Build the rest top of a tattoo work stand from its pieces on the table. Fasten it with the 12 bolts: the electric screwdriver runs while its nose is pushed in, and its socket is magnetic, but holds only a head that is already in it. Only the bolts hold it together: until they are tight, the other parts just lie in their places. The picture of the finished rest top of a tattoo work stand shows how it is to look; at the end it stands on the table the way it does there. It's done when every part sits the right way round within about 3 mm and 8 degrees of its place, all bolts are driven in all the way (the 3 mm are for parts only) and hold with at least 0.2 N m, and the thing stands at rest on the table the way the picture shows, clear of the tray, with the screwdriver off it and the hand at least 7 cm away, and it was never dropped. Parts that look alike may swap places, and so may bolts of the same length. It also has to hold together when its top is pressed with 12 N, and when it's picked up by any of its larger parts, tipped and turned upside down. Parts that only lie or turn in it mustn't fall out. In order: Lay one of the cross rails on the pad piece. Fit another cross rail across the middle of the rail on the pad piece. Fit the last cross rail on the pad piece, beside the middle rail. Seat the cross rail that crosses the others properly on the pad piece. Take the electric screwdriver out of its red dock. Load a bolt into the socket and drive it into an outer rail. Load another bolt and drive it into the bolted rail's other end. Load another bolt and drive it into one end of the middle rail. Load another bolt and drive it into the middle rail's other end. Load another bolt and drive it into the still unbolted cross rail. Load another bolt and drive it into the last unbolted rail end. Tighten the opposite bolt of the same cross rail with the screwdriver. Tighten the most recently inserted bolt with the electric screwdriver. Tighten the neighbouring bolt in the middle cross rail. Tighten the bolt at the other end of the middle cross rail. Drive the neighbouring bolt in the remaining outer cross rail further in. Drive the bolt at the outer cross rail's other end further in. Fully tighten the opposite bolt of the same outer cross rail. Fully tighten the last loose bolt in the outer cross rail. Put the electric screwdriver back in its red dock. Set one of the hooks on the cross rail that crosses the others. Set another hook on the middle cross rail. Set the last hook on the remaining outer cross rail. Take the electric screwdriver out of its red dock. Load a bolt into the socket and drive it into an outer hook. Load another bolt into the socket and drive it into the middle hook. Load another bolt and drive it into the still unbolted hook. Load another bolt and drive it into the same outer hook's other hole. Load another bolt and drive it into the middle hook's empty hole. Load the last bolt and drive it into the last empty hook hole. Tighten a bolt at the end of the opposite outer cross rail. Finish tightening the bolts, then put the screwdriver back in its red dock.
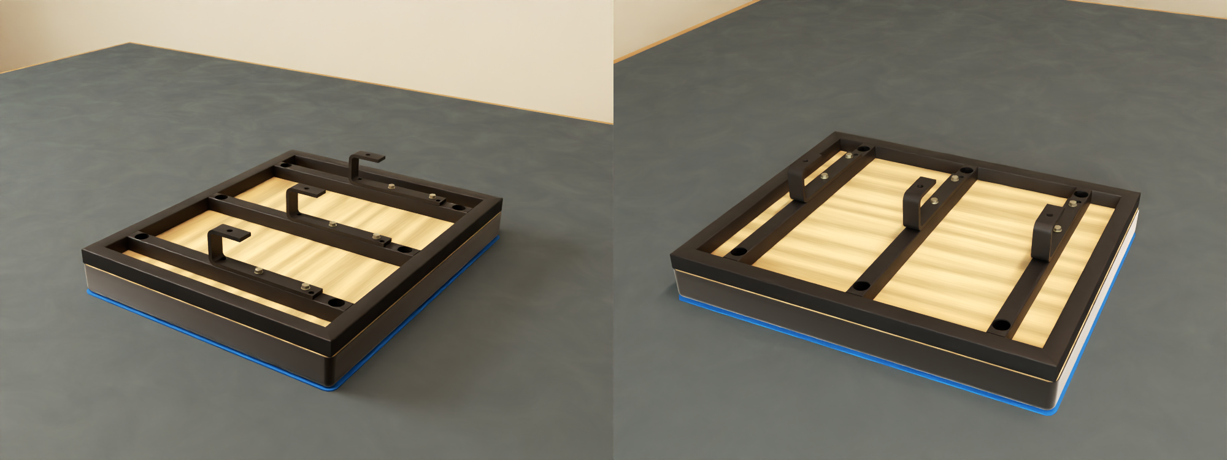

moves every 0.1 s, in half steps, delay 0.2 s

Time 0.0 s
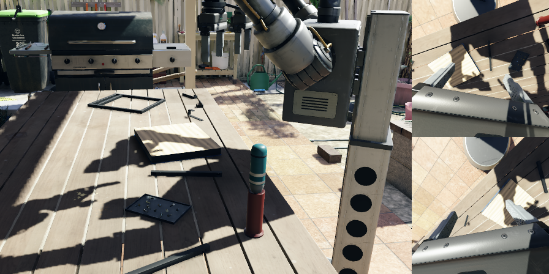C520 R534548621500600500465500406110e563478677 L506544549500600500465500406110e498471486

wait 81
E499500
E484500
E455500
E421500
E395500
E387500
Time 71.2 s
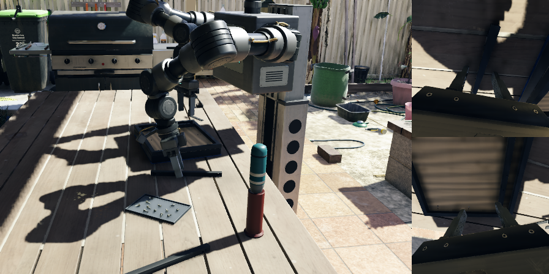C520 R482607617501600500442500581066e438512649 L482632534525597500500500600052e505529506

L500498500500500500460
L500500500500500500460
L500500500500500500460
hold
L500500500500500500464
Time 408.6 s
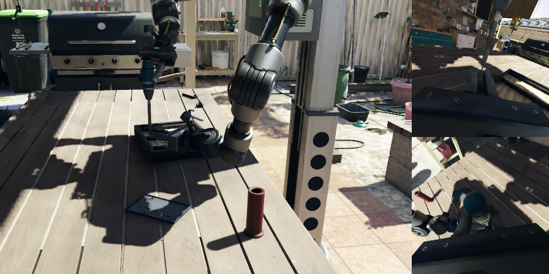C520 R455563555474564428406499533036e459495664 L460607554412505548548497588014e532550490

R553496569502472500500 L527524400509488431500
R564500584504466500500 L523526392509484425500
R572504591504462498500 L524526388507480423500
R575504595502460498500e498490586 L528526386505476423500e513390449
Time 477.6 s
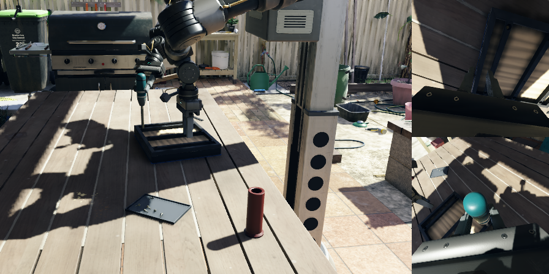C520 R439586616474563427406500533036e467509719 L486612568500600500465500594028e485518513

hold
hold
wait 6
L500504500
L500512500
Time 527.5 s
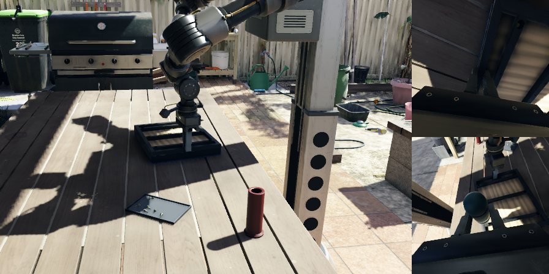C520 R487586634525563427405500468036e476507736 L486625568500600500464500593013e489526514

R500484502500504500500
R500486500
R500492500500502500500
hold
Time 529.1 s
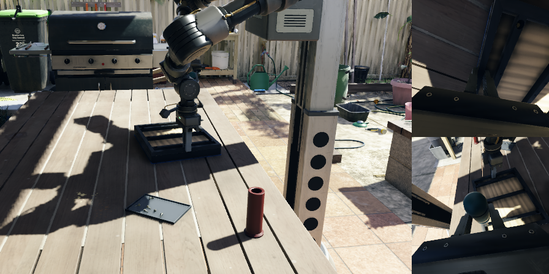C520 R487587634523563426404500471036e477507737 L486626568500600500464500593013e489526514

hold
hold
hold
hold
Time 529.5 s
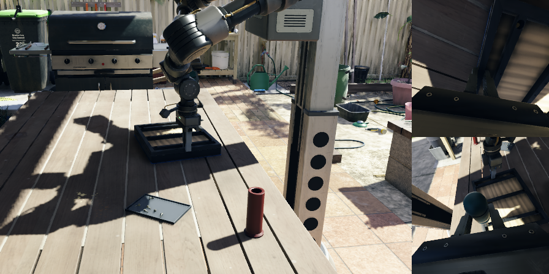C520 R487586633522563426404500471036e478507738 L486625568500600500464500593013e489526514

R502502500
R502516500498502500500
R500518500
R500498500498502500500
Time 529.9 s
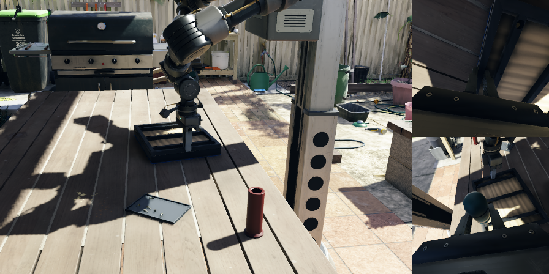C520 R487586633522563426404500472036e478508737 L486625568500600500464500593013e489526514

R502482500500502500500e498488502
R502486500
R500492500500502500500
hold
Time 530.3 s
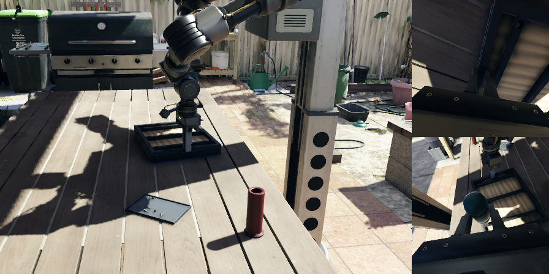C520 R487586634521563425404500473036e478507738 L486626568501600501464500593013e489527514

hold
hold
hold
hold
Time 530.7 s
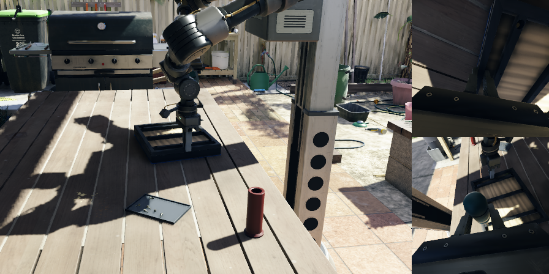C520 R487586634520563425403500474036e478507738 L486625568501600500464500593013e489527514

R502502500
R500516500
R500520500500502500500
R500500500
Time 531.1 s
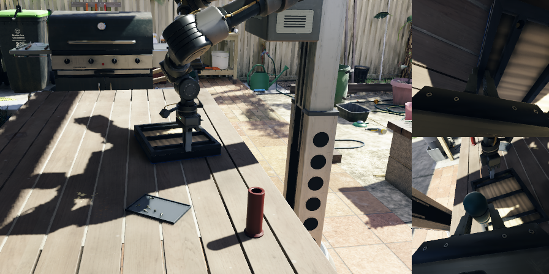C520 R487586633520563425403500474036e478508738 L486625568501600500464500593013e489526514

R500484502
R500486502498502500500
hold
R500496500500502500500
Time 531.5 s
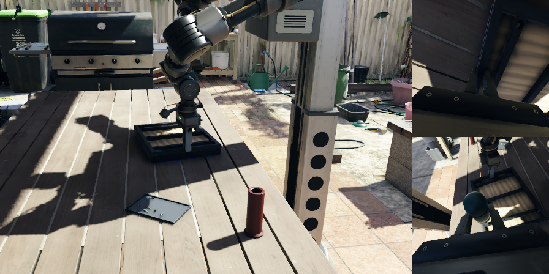C520 R487586634520563425403500475036e478507739 L486626568500600500464500593013e489527514

hold
hold
hold
hold
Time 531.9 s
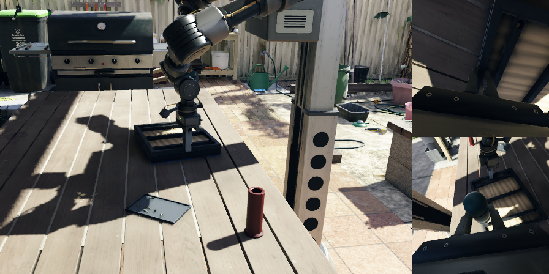C520 R487586634519563425403500476036e478507739 L486625568501600500464500593013e489527514

R502500502
R502512500
R502522500500502500500
R502506500
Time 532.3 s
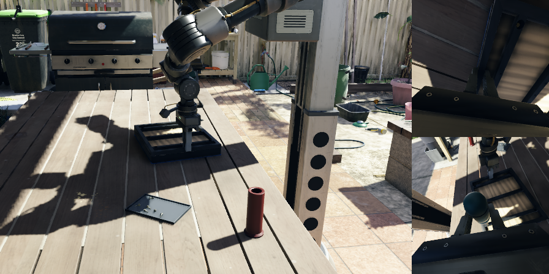C520 R487586634519563425403500476036e479508739 L486625568501600500464500593013e489526514

R500486502
R500484502500502500500
R500488500
R502494500500502500500
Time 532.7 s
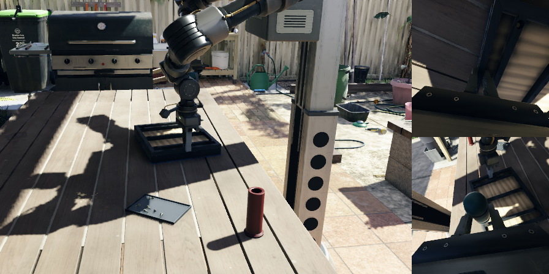C520 R487587634518563425403500477036e479508739 L486626568501600500464500593013e489527514

hold
hold
hold
hold
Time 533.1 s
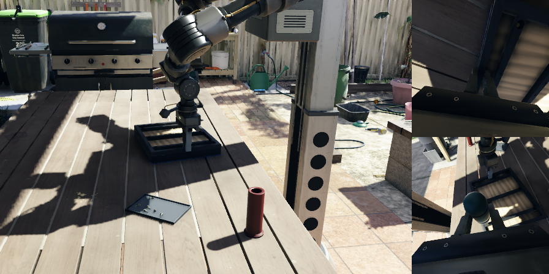C520 R487586634517563425402500478036e479508739 L486625568501600500464500593013e489526514

R500498500498496500500
R502498500498482500500
R502498502500472500500e476480474
R502496500500478500500
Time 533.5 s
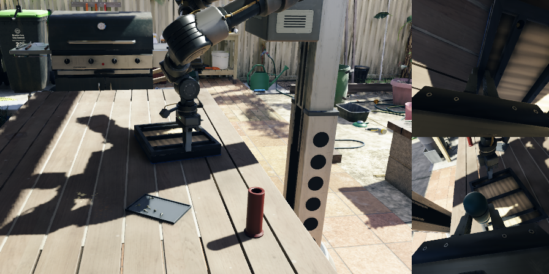C520 R487586634519563425403500476036e478508739 L486625568501600500464500593013e489526514

hold
hold
hold
hold
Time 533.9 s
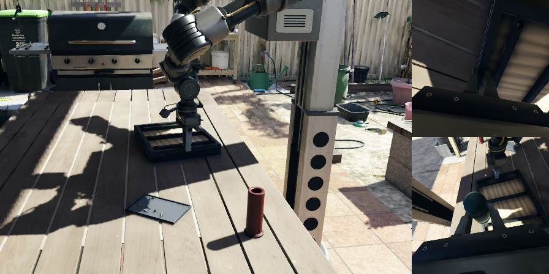C520 R487585633528563428407500464036e476505736 L486625568501600500464500593013e489526514

R500504500
R500518500
R502522500500502500500
R502500500
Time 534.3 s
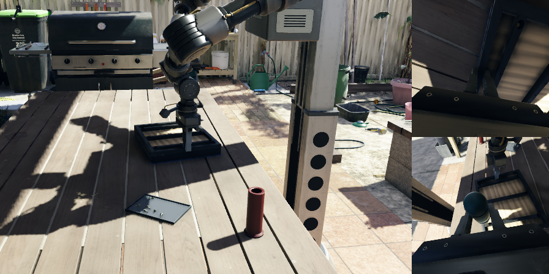C520 R487586634528563427406500465036e476506735 L486625568501600500464500593013e489526514

R502484500
R502484500500502500500
hold
hold
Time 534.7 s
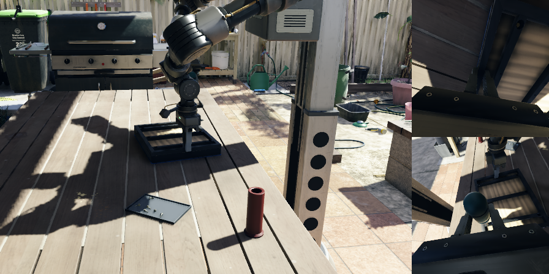C520 R488586634527563427406500466036e476506736 L486625568500600500464500593013e489526514

hold
hold
hold
hold
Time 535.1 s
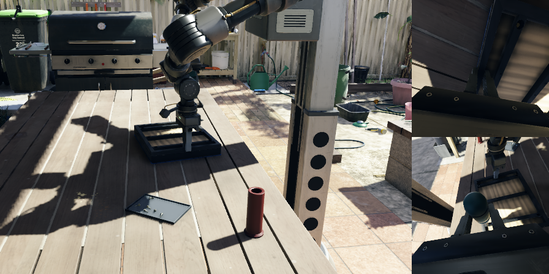C520 R488586634526563427406500466036e476506736 L486625568501600500464500593013e489526514

R500502500
R500516500498502500500
R500520500
R500502500
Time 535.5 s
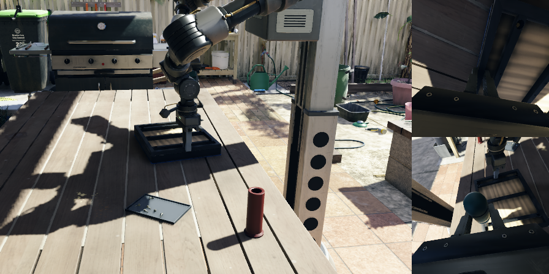C520 R488586633526563427406500466036e476507736 L486625568501600500464500593013e489526514

R500484500500502500500
R500484500500504500500
hold
hold
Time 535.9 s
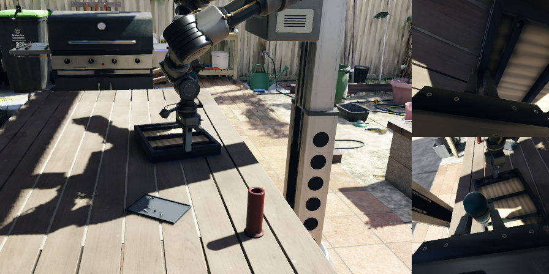C520 R487586634525563427405500468036e477506737 L486625568501600500464500593013e489526514

hold
hold
hold
hold
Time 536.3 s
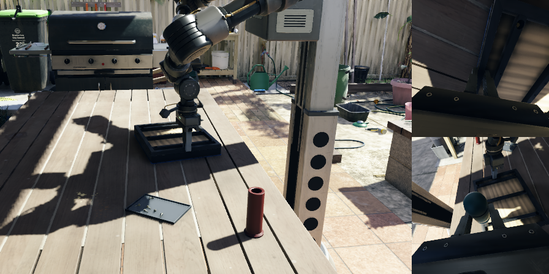C520 R487585634524563426405500469036e477506737 L486625568501600500464500593013e489526514

R500502500
R500516500
R502522500500502500500e498512494
R500502500
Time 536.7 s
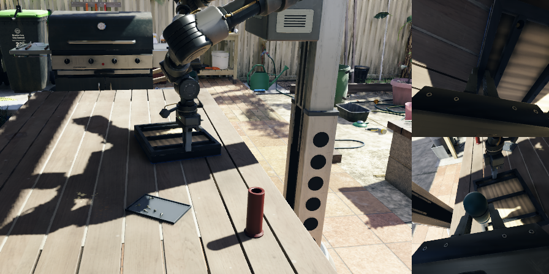C520 R487586634524563426405500469036e477506737 L486625568501600500464500593013e489526514

R500484500
R500484500500502500500
hold
hold
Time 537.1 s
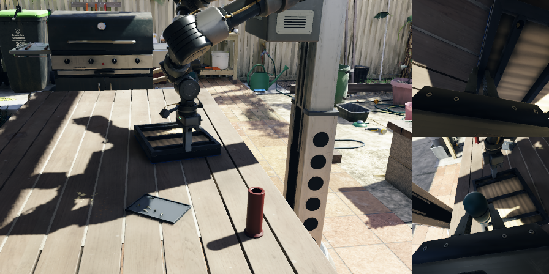C520 R487586634524563426405500469036e477506737 L486625568500600501464500593013e489527514

hold
hold
hold
hold
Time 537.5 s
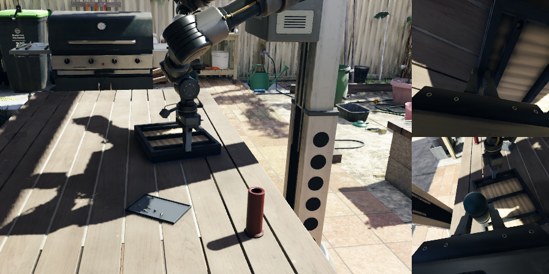C520 R487586634523563426405500470036e477506737 L486625568500600500464500593013e489527514

R502502502
R502516502500502500500
R502520502
R502502502500502500500
